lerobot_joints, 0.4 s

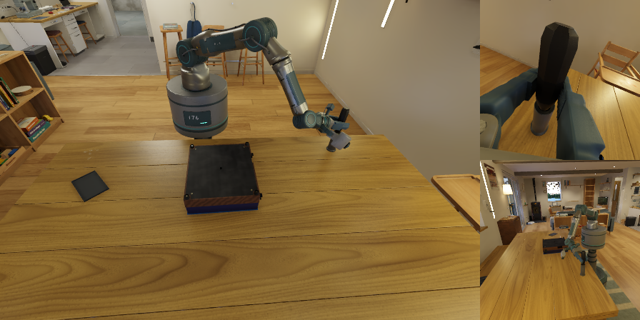R joints -49 65 79 109 56 36, 387 714 911, -25 92 -29, 97 25 -2, 31. Torso joints 208. Base. Camera 1226 149 1467, -74 7 -67, 7 100 2
{"j1.pos": -49.3, "j2.pos": 65.3, "j3.pos": 78.8, "j4.pos": 108.8, "j5.pos": 56.4, "j6.pos": 36.4, "grip.pos": 35, "t1.pos": 207.9, "forward.pos": 0.0, "left.pos": 0.0, "turn_left.pos": 0.0}

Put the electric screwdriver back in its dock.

{"j1.pos": -49.2, "j2.pos": 66.0, "j3.pos": 78.4, "j4.pos": 108.9, "j5.pos": 56.5, "j6.pos": 36.2, "grip.pos": 0, "t1.pos": 207.9, "forward.pos": 0.0, "left.pos": 0.2, "turn_left.pos": 0.0}
